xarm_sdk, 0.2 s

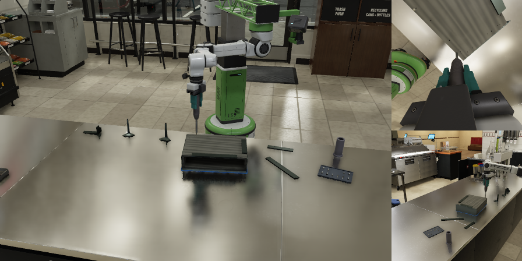R 701 -515 247, 1 0 -100, 57 -82 0, 33. Base. Camera 2322 -1020 965, -85 26 -45, 30 95 -1
arm.set_servo_cartesian([700.6, -514.8, 246.7, 179.9, -0.7, 34.4])
arm.set_gripper_position(294)
base.move(0.0, 0.0, 0.0)

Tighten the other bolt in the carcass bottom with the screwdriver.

arm.set_servo_cartesian([699.8, -514.9, 246.5, 179.9, -0.7, 34.4])
arm.set_gripper_position(9)
